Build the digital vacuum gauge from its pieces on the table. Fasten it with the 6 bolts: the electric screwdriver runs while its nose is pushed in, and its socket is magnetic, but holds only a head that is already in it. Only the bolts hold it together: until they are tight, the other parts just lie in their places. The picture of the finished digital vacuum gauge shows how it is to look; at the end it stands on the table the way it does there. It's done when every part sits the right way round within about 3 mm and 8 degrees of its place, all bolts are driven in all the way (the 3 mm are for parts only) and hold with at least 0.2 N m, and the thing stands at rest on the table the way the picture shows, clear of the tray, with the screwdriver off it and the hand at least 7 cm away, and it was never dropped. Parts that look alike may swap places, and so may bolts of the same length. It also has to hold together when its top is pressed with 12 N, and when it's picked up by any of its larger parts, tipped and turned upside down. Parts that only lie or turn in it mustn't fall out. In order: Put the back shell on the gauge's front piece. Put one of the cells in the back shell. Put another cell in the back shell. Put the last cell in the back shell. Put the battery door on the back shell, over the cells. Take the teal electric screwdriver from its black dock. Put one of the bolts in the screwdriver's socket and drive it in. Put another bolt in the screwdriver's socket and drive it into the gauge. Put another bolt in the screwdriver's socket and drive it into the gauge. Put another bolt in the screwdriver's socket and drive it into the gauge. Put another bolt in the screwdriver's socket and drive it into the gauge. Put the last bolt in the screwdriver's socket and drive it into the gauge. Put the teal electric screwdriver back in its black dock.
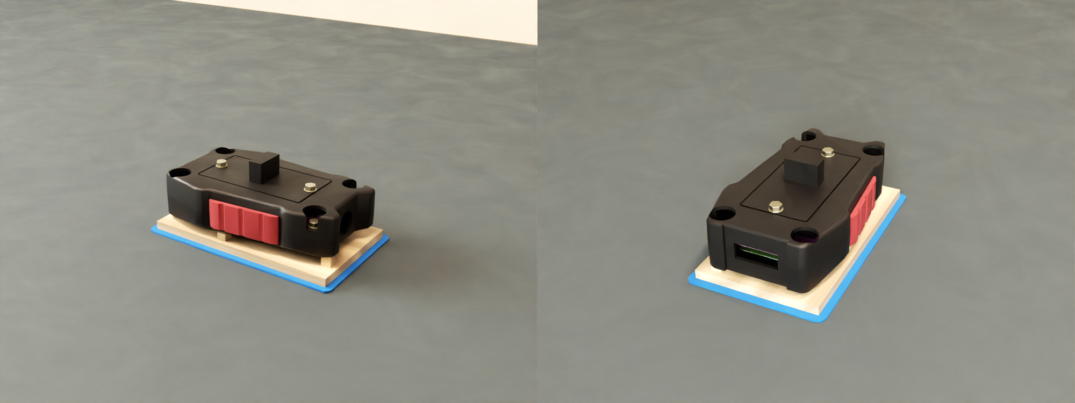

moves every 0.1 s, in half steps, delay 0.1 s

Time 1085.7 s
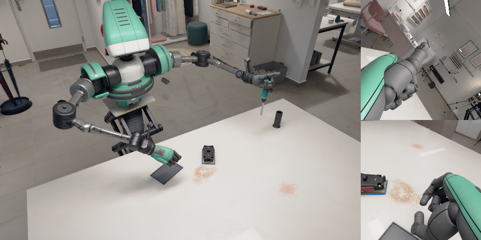C535 R482713477534586538588485454004t518533607i518561608m507543574r490540566l478539559e364649481 L610653545504498400400505496000t566406580i522465563m505466566r489472557l473464569e525663651

L600508551502480499500
L598502548500480500500
L591502545500482500500
L583502543502482499500
L563512530502486499500
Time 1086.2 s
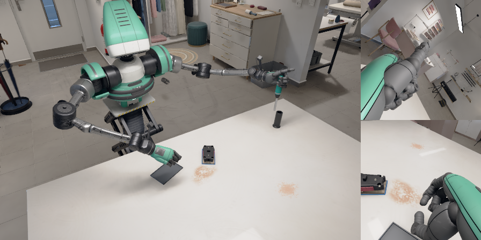C535 R482713477534586538588485454004t518533607i518561608m507543574r490540566l478539559e364650481 L635656558520498402402505480000t566405580i522465563m505466566r489472557l473464569e527674634

L538516516502490499500
L517518504
hold
hold
L500494500
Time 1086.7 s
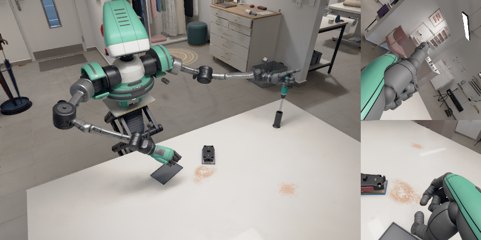C535 R482713477534586538588485454004t518533607i518561608m507543574r490540566l478539559e364650481 L642659561525499403403506475000t566405580i522465563m505466566r489472557l473464569e528675628

L500496500501500502500
hold
hold
hold
hold
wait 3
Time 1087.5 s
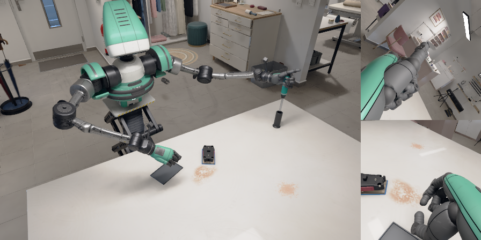C535 R482713477534586538588485454004t518533607i518561608m507543574r490540566l478539559e364650481 L642659561525499403403505475000t566405580i522465563m505466566r489472557l473464569e528674628

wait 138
L499508503
L502522503503498501500
L502544503
L501556502
L498566501
L498566501
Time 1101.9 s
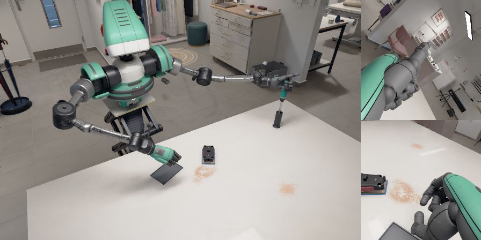C535 R482713477534586538588485454004t518533607i518561608m507543574r490540566l478539559e364650481 L643669561526499403404505474000t566405580i522465563m505466566r489472557l473464569e526679624

L497562502
L498552501
L498540501
L500530500
L500524500
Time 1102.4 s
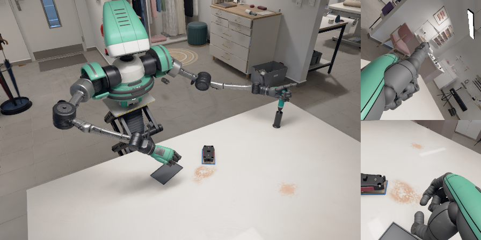C535 R482713477534586538588485454004t518533607i518561608m507543574r490540566l478539559e364650481 L642683562526499403404505474000t566405580i522465563m505466566r489472557l473464569e524682618

L500520500
L499512498
L500504500
hold
hold
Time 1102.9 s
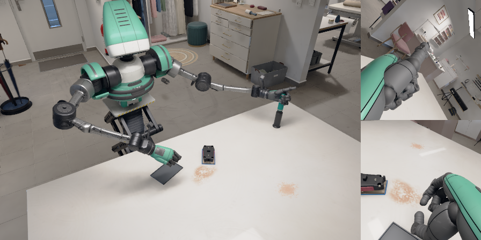C535 R482713477534586538588485454004t518533607i518561608m507543574r490540566l478539559e364650481 L642687561526499403404505474000t566405580i522465563m505466566r489472557l473464569e525681616

hold
L498500501500500500500t499499500i500499497m500499497r500499497
Li499500503
Lt500501501i499492534m500500514r500500505l500500501
L501498502t501503504i502448557m500471553r501490542l500494517
Lt501505506i510401533m501412555r497444565l493461535
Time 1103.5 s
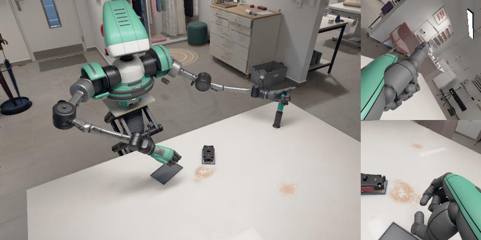C535 R482713477534586538588485454004t518533607i518561608m507543574r490540566l478539559e364650481 L642687561526498403403505474000t567406580i521464586m505467576r489474562l473464571e525681616

Lt502505505i512404497m501382512r489388534l482428522
Li510447478m501413481r488393492l480423492
Li504484486m500464477r492439471
Li502492490m500489489
Lm500494493r499495494l498495494
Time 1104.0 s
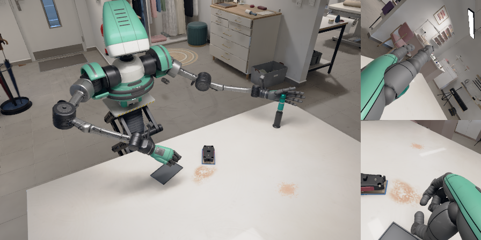C535 R482713477534586538588485454004t518533607i518561608m507543574r490540566l478539559e364650481 L642687562526499403404505474042t569412586i533360600m506349605r478357600l453381587e525681616

Ll499498498
hold
L502500508
L504500521t500501501
L505498535
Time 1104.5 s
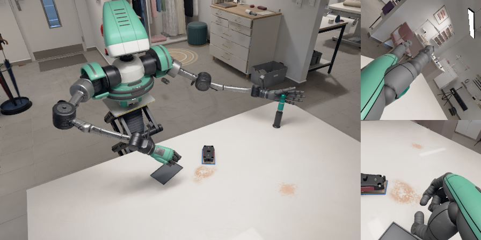C535 R482713477534586538588485454004t518533607i518561608m507543574r490540566l478539559e364650481 L643687563526499403404505474048t569412586i534354593m506343598r477352594l451376582e525680616

L503498543
L497498549
L488500552t500499500
L483500545e482528551
L485498533
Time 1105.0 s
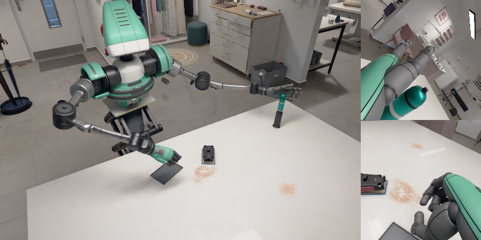C535 R482713477534586538588485454004t518533607i518561608m507543574r490540566l478539559e364650481 L642687574526499403404505474049t569413587i534354593m506343598r477352594l451376582e523685626

L490498518
hold
hold
hold
hold
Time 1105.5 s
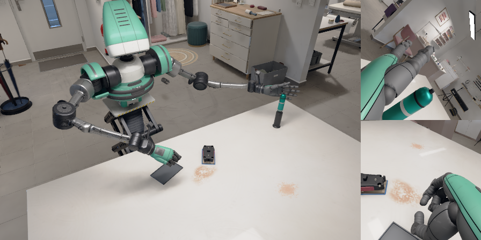C535 R482713477534586538588485454004t518533607i518561608m507543574r490540566l478539559e364650481 L640687577526499403404505474049t569412587i534354593m506343598r477352594l451376582e521686629

hold
hold
hold
hold
hold
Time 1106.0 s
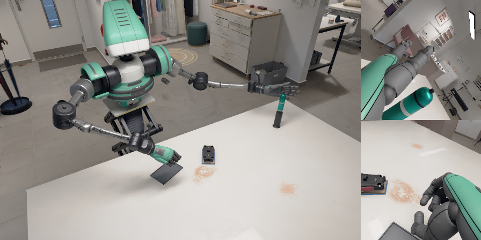C535 R482713477534586538588485454004t518533607i518561608m507543574r490540566l478539559e364650481 L640687577526499403404505474049t569412587i534354593m506343598r477352594l451376582e521686629

hold
hold
hold
hold
hold
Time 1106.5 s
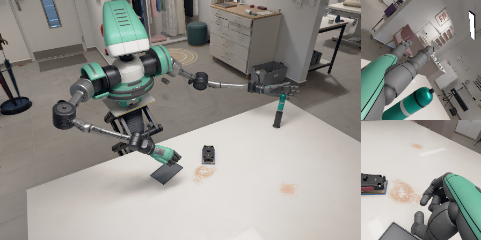C535 R482713477534586538588485454004t518533607i518561608m507543574r490540566l478539559e364650481 L640687577526499403404505474049t569412587i534354593m506343598r477352594l451376582e521686629

done
